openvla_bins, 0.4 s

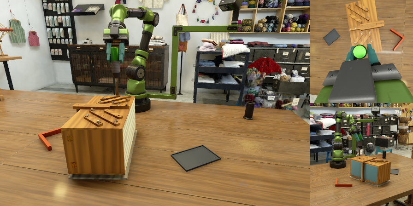R -154 -170 723, 0 96 -27, -100 0 1, 35. Camera 400, 1 -95 -33

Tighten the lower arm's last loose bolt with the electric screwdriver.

117 110 110 128 128 128 69
